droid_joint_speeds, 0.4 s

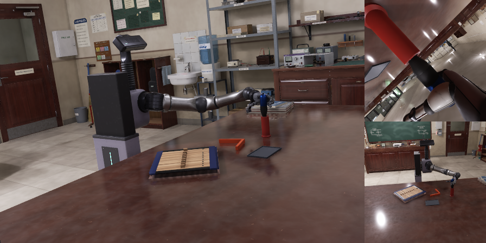R joints 73 24 -107 64 44 -49 -21, 225 -717 173, -96 -25 -11, 25 -97 -3, 81, tips 13 -11 103, 17 87 105, 3 90 105, -11 90 102. Torso joints 603. Base. Camera -1496 -1586 526, 76 61 -20, 60 -79 -11

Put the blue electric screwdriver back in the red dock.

[0.07, 0.00, -0.12, -0.32, -0.11, -0.29, 0.16, 0.00, 0.000, 0.000, 0.000, 0.000, 0.000, 0.000, 0.000, 0.000, 0.000, 0.000, 0.000, 0.000, 0.000, 0.000, 0.000, 0.000]
